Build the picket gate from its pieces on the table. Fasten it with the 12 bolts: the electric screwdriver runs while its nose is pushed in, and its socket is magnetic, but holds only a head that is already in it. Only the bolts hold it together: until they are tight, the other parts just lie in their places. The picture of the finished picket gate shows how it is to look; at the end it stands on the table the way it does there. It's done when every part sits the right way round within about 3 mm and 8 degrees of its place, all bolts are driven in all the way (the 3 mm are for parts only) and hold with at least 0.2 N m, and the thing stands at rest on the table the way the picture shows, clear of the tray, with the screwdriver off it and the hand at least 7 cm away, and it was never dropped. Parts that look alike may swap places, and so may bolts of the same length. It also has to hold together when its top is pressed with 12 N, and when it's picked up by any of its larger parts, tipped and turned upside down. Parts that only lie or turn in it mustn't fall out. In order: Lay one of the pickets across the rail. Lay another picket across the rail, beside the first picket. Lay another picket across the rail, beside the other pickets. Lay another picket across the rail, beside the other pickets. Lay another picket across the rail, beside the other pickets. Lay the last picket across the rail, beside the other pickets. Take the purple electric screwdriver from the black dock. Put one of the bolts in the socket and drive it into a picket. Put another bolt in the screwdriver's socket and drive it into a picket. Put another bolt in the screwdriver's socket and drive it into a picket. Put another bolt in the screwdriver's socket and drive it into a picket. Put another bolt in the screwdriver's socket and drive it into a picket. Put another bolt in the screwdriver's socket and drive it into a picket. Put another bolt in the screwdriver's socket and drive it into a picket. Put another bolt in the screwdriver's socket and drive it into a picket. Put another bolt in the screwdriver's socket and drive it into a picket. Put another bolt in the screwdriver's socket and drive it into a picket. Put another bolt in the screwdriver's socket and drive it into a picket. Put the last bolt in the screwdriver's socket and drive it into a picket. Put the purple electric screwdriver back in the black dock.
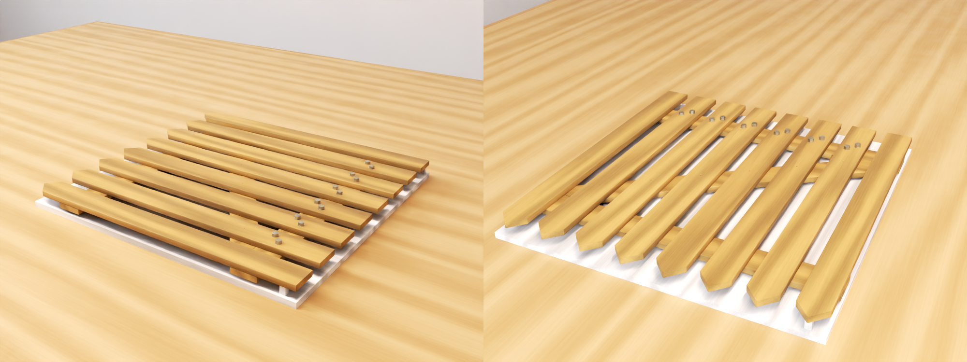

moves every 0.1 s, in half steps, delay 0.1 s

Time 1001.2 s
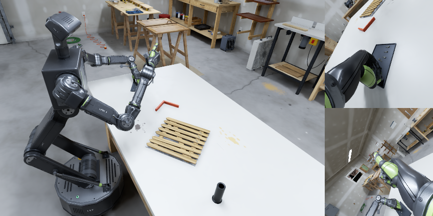C536 R483627572452489587587485547000t568593579i522536568m506531558r489529555l473536568e458684466 L453737652499600494436504577000t517461606i519447607m506457574r490460566l479461559e377678640

Lt501496498m500500497e506518489
L497498497t500497499i500503499m500500497r500500497l501499497
L497490497t500500501i500501501m500500497r500500497
L497484497m500500497l500499498
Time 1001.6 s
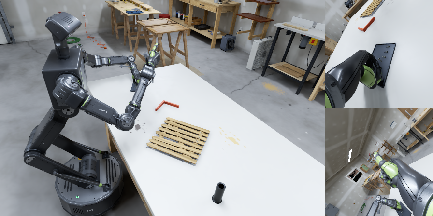C536 R483627573452489587587485547000t568593579i522536568m506531558r489529555l473536568e458684466 L453737653499600494436504577000t518461605i519447607m506456571r490460563l479461556e377680639

L498480496r500499498
L500484497t500498499i500501499r500499499
L500490497r500499500l500500501
Lm500500501
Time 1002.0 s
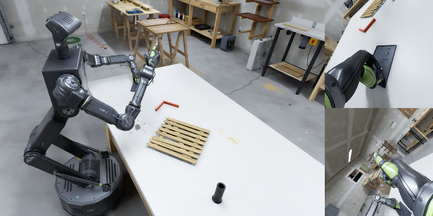C536 R483627573452489587587485547000t568593579i522536568m506531558r489529555l473536568e458684466 L453734653498600494436504577000t518461606i519448608m506456568r490459560l478460554e376679640

Lr500500501
Lt500499500i500502499
hold
hold
